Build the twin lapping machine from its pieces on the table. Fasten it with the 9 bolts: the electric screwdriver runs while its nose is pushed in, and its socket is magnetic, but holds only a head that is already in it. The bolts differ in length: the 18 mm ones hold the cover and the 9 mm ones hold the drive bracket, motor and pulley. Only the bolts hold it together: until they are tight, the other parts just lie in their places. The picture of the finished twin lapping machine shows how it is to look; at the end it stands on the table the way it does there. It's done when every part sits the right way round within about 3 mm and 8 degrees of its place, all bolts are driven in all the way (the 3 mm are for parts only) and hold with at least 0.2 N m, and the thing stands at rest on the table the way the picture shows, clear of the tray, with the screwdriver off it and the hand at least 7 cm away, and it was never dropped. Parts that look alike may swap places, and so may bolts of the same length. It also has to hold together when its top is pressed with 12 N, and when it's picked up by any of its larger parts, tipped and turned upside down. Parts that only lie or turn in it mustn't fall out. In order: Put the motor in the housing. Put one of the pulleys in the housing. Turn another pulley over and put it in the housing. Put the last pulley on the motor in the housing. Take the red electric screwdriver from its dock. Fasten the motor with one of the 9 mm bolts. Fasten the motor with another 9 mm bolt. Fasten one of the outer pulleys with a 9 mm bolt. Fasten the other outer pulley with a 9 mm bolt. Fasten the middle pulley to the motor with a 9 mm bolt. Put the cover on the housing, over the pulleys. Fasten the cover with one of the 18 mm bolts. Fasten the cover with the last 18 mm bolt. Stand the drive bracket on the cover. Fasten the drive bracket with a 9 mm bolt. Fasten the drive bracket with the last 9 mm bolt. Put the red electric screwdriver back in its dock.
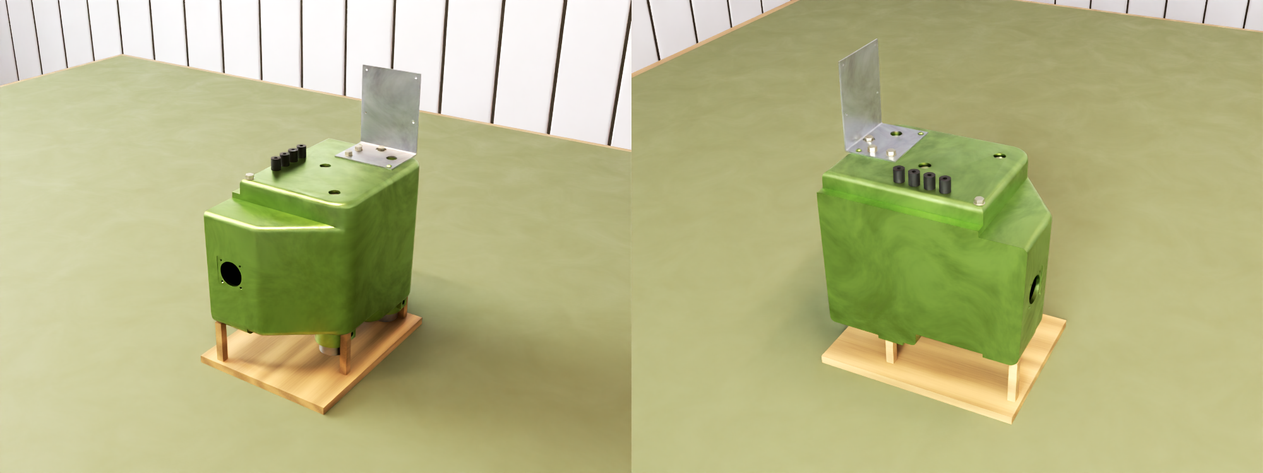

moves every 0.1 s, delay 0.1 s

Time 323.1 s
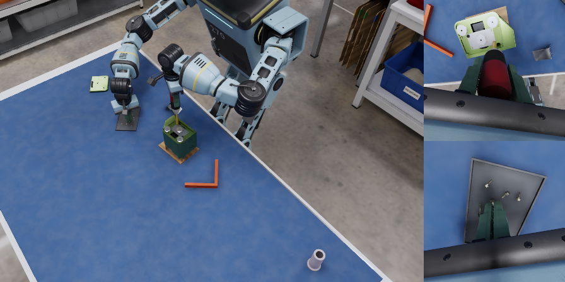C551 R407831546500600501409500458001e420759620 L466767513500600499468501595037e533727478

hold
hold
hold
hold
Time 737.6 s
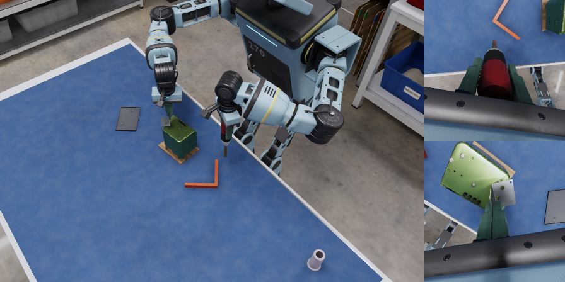C551 R461782511501600501400501498000e453727587 L514754462500600499467501595037e586718442

R513500485500518500500e508497484
R513500485499518500500
R512499485499519500500
R512500485500519500500
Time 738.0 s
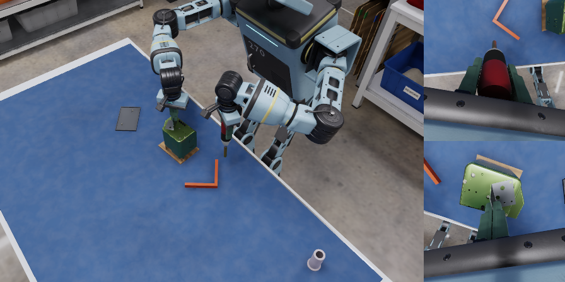C551 R466782504500600501403500526000e457726580 L514753462500600499467501595037e586718443

R513499484500519500500
R513499484500519500500
R512500485500518500500
R511501487500517500500
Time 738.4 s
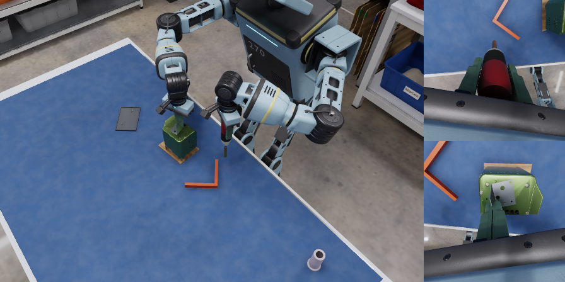C551 R472781497500600501415500552000e461726573 L515754462500600499467501595037e586718443

R509500489499513500500
R506500492499509500500
R503500496500505500500
hold
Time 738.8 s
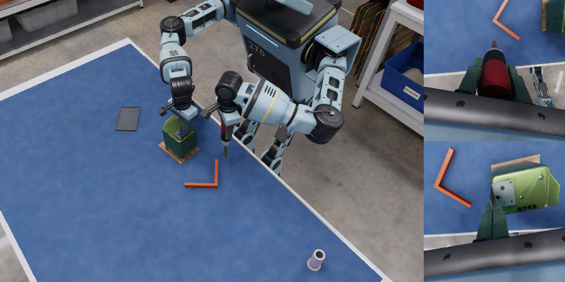C551 R476782492500600500427500568000e464726569 L515754462500600499467501595037e586718443

hold
hold
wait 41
R500501500
R500502500
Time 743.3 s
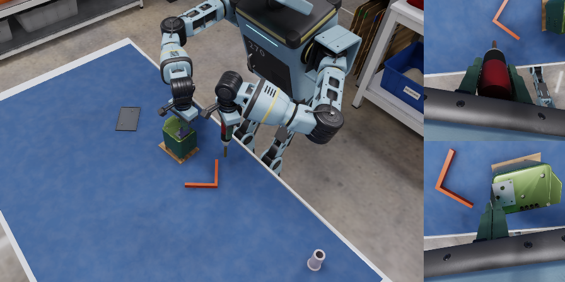C551 R476782492501600500428500569000e465726568 L515754462500600499467501595037e586718443

R501504500
R501505500
R500505499
R500505499
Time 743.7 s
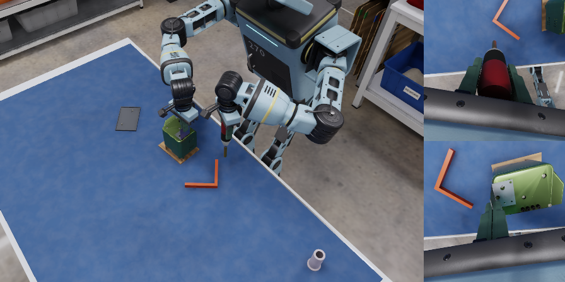C551 R476783492501600500428500569000e465727568 L515754462500600499467501595037e586718443

R500505500
R500504501
R500504501
R500504500
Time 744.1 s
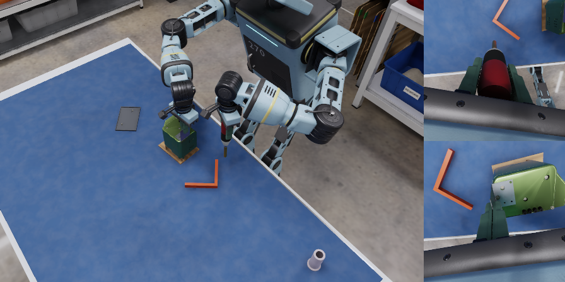C551 R476785492501600500428500569000e465728568 L515754462500600499467501595037e586718443

R500500500
hold
hold
hold
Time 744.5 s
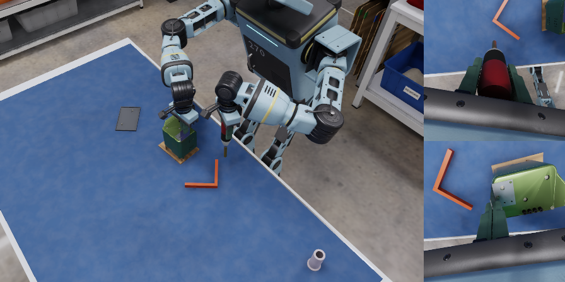C551 R476786492500600500428500569000e465728568 L515754462500600499467501595037e586718443

hold
hold
hold
hold
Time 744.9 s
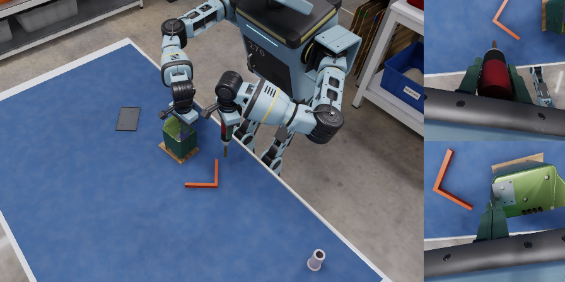C551 R476786492500600500428500569000e465728568 L515754462500600499467501595037e586718443

hold
hold
hold
hold
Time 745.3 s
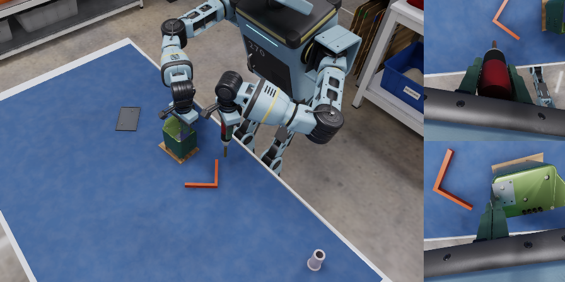C551 R476786492500600500428500569000e465728568 L515754462500600499467501595037e586718443

hold
hold
hold
hold
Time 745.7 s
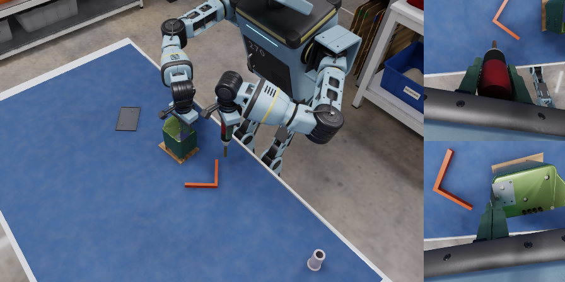C551 R476786492500600500428500569000e465728568 L515754462500600499467501595037e586718443

hold
hold
hold
hold
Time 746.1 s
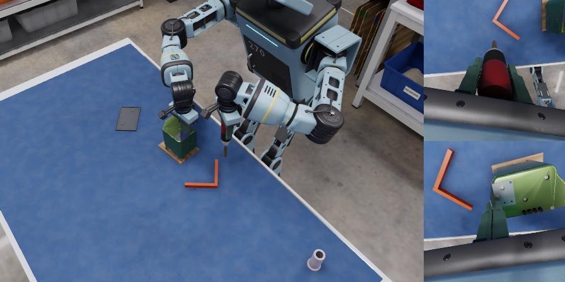C551 R476786492500600500428500569000e465728568 L515754462500600499467501595037e586718443

hold
hold
hold
hold
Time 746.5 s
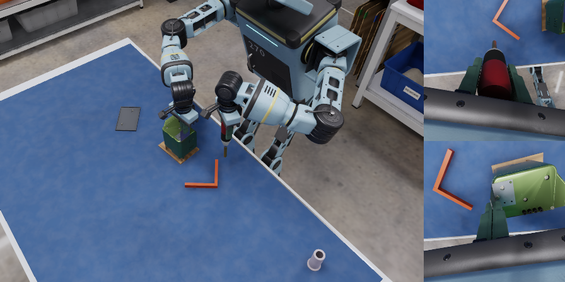C551 R476786492500600500428500569000e465728568 L515754462500600499467501595037e586718443

hold
hold
hold
hold
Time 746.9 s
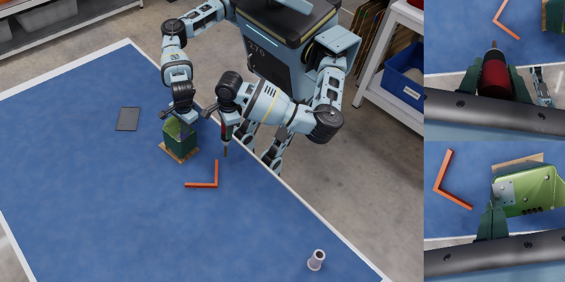C551 R476786492500600500428500569000e465728568 L515754462500600499467501595037e586718443

hold
hold
hold
hold
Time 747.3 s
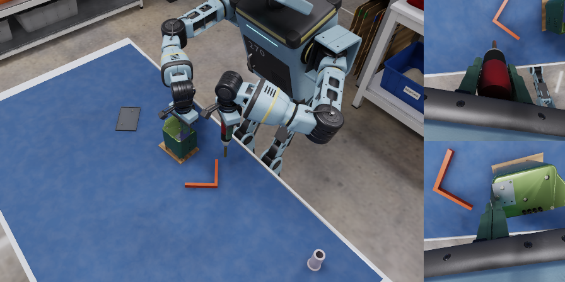C551 R476786492500600500428500569000e465728568 L515754462500600499467501595037e586718443

hold
hold
hold
hold
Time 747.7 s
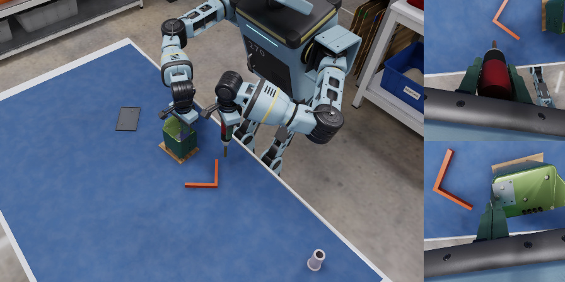C551 R476786492500600500428500569000e465728568 L515754462500600499467501595037e586718443

hold
hold
hold
hold
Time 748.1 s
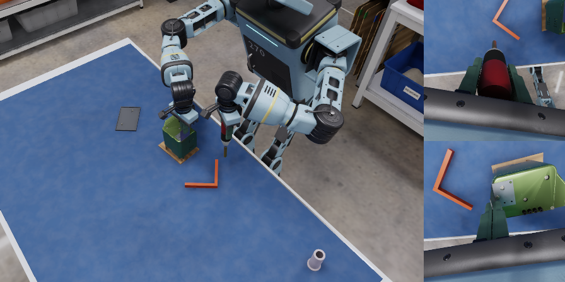C551 R476786492500600500428500569000e465728568 L515754462500600499467501595037e586718443

hold
hold
hold
hold
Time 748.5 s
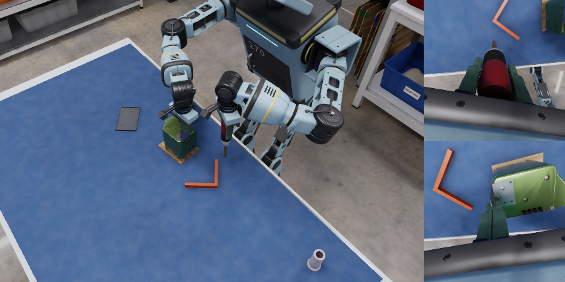C551 R476786492500600500428500569000e465728568 L515754462500600499467501595037e586718443

hold
R500500500500500500514
hold
hold
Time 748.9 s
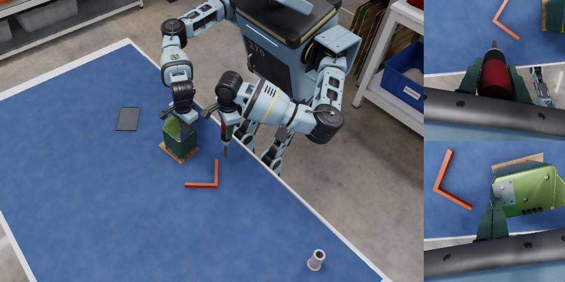C551 R476786492500600500428500569000e465728568 L515754462500600499467501595037e586718443

hold
hold
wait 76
R500499500 L500497500
R500495500 L500494500
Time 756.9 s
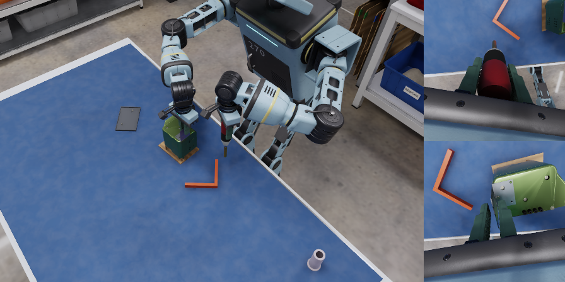C551 R476786492500600500428500569014e465728568 L515754462500600499467501595037e586718443

R500490500 L500488500e501488500
R500482501 L501481500e502479501
R500477501 L501476500e502476502
R500472500 L500472500e502474504
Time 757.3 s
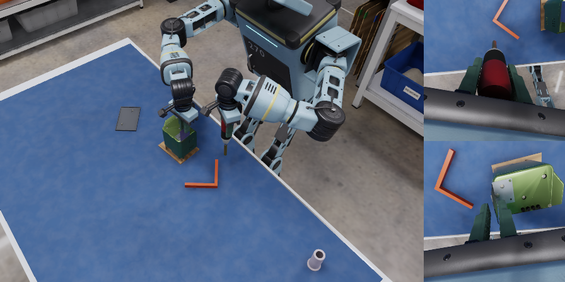C551 R476782492501600500428500569014e465727568 L515749462500600499467501595037e587714443

R501476500 L500475500e501477504
R500480499 L499480500e501480504
R501492501 L500490501
R500493500
